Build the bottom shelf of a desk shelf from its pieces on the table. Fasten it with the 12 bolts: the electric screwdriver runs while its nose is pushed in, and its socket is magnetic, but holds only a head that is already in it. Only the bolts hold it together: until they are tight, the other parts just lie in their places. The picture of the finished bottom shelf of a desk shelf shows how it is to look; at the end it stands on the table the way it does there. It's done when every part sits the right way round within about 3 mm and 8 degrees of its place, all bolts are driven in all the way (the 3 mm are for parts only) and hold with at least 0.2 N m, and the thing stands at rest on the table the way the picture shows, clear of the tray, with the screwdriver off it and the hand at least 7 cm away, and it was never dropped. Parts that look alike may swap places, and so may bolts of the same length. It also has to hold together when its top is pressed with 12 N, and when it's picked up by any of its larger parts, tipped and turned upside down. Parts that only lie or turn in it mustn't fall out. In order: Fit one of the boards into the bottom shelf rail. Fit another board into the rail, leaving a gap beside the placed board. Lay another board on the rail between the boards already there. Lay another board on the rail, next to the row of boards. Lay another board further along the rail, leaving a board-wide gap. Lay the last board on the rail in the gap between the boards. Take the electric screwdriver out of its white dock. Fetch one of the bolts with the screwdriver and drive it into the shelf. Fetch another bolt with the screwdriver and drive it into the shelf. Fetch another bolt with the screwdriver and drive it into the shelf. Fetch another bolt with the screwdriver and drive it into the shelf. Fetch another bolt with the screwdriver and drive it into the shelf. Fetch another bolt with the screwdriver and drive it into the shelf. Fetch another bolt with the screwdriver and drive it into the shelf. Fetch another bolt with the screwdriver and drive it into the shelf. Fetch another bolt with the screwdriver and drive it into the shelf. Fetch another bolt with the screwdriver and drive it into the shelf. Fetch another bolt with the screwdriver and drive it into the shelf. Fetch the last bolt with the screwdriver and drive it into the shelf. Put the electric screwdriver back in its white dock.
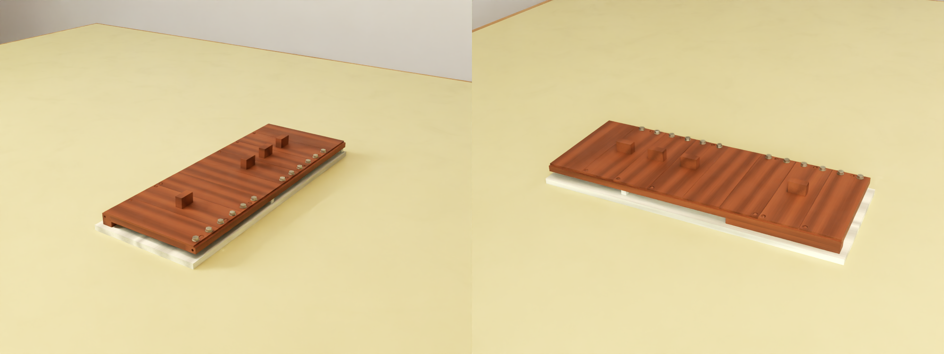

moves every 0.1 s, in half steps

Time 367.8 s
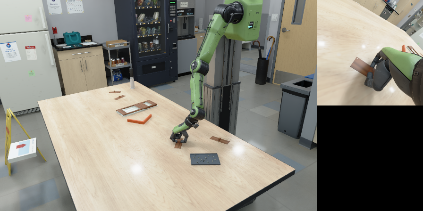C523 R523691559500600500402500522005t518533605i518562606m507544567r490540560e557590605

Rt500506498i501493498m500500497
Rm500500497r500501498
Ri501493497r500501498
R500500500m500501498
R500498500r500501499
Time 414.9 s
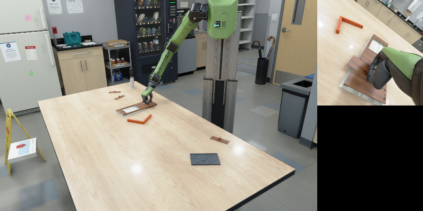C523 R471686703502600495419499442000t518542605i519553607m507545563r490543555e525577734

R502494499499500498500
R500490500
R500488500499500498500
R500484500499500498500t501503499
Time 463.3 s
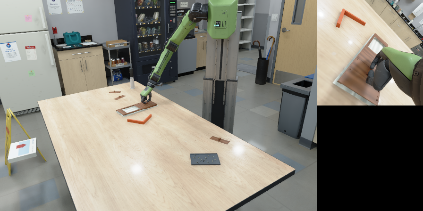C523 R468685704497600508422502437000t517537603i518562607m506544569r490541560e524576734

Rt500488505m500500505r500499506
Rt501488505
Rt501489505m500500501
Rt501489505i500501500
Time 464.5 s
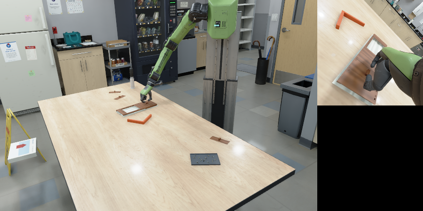C523 R468682704498600507422503437015t518526607i517567608m506544574r490540566e523573737

R500480500
hold
hold
hold
hold
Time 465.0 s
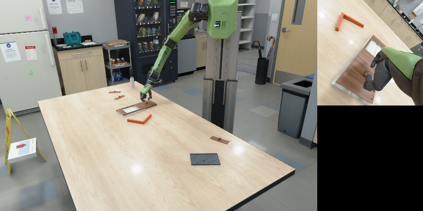C523 R468680704498600508422504437015t518526607i517567608m506544574r490540566e521570739

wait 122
R499492498497498500500t499500500i499501500
R495478496493498498500
R491462495488496494500i500501500
R488446491485494491500
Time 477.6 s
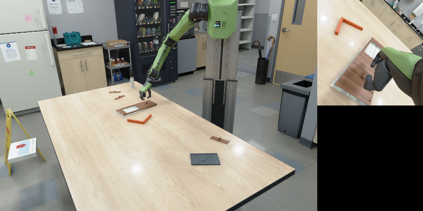C523 R467675703500600503423502436015t517526607i517568608m506544574r490540566e519567741

R488444491487494490500
R490454490490494490500
R495470494492496493500
hold
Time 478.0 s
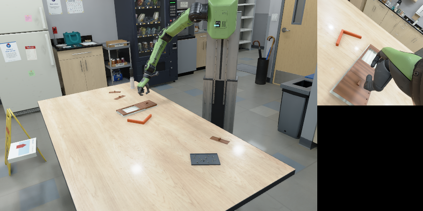C523 R465666702507600496426502433015t517526607i517568608m506544574r490540566e512557743

R502496499
R500500500500500500500
R500500500
hold
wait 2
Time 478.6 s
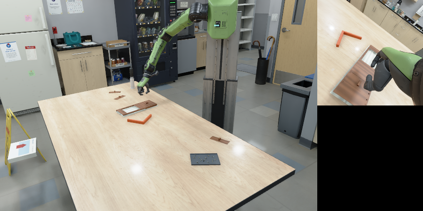C523 R465666701507600495426502432015t517526607i517568608m506544574r490540566e512557743

R500498497 B500500505
R501496489500498500500 B500500515
R504494472500494503500 B500500527
R505492458498492504500 B500500538
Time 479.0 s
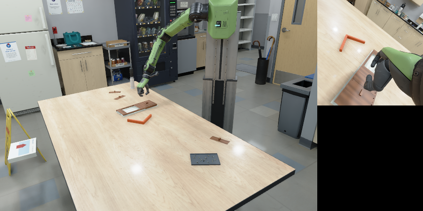C523 R465665690506600495432501427015t517526607i517568608m506544574r490540566e510557739

R507492454498492504500 B500500547
R508492458498492504500 B500500556
R511492461498492504500 B500500564
R511492466498494504500 B500500570
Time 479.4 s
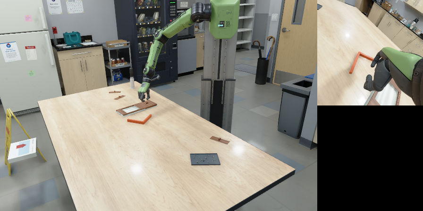C523 R471663658505600494450498413015t517526607i517568608m506544574r490540566e503557721

R512494470497494502500 B500500575
R512494476497496502500 B500500579
R512496480498496501500 B500500582
R510496487 B500500582
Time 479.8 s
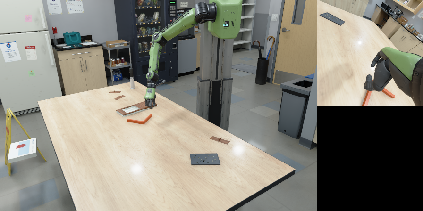C523 R483662626505600494471496404015t517526607i517568608m506544574r490540566e499558696

R507498492498498501500 B500500582
R502500499 B500500580
R498502504500500500500 B500500576
R492502509502502499500 B500500571
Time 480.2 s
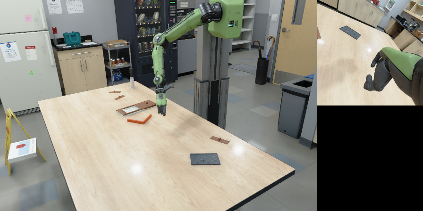C523 R502662598506600495495495400015t517526607i517568608m506544574r490540566e502559670

R487502513502504499500 B500500564
R483502514503504500500 B500500556
R477504516504506499500 B500500547
R472506519503506498500 B500500538
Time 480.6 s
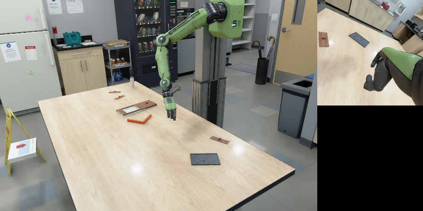C523 R516663583507600498509498400015t517526607i517568608m506544574r490540566e506558652

R469508522504506499500 B500500527
R464508523504508499500 B500500516
R461508525504510499500
R464508525504508499500 B497500500
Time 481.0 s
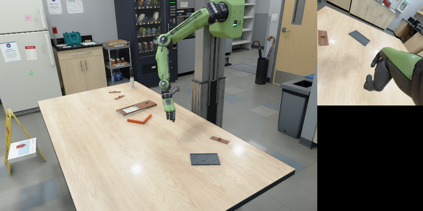C523 R513665584508600502508501400015t517526607i517568608m506544574r490540566e508557648

R473506521503506498500 B492500499
R483504514502504499500 B486500499
R491500507 B481500500
B476500500
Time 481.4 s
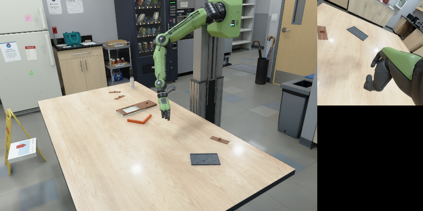C523 R507666592509600503505502400015t517526607i517568608m506544574r490540566e505557653

B471500500
R501500502 B467500500
B462500500
B457500500
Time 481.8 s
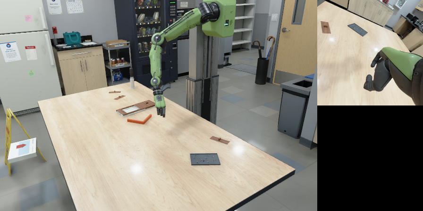C523 R500666604508600503505502400015t517526607i517568608m506544574r490540566e498557665

B453500500
B449500500
B445500500
B441500500
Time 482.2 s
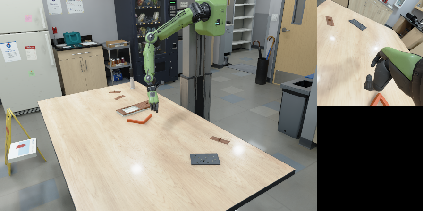C523 R488666623508600503505502400015t517526607i517568608m506544574r490540566e487557683

B438500500
B435500500
B433500500
B430500500
